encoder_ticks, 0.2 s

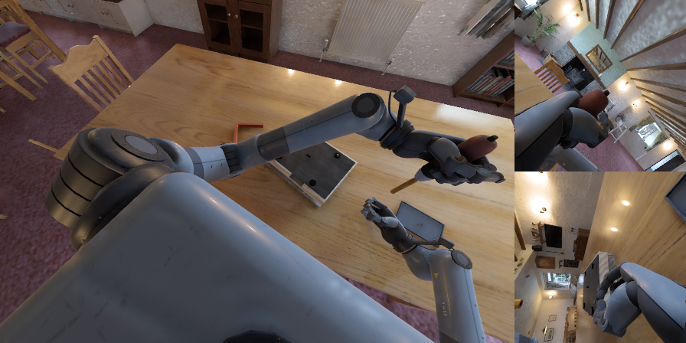R joints -8 38 -10 95 126 -60 25, 441 -154 98, -17 95 28, 82 29 -49, 0, tips 18 39 108, 24 50 109, 6 44 67, -13 42 60. L joints 33 13 -33 110 99 -55 43, 397 -198 384, -77 -64 3, -64 77 -1, 0, tips 38 -57 105, 24 -36 71, 6 -35 70, -12 -32 65. Torso joints 675. Base. Head 35 62. Camera 103 37 650, 38 27 -88, 57 -82 0
1952,2475,1939,3132,3480,1367,2338,0,18,39,108,24,50,109,6,44,67,-13,42,60,2426,2191,1672,3295,3171,1426,2541,0,38,-57,105,24,-36,71,6,-35,70,-12,-32,65,675,0,0,2048,2446,2756

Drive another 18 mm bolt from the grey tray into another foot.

1984,2488,1930,3115,3482,1322,2346,0,19,40,107,24,46,106,6,44,67,-13,42,60,2412,2191,1665,3291,3171,1425,2521,0,37,-60,104,25,-45,56,6,-43,58,-13,-42,56,675,0,0,2048,2445,2756
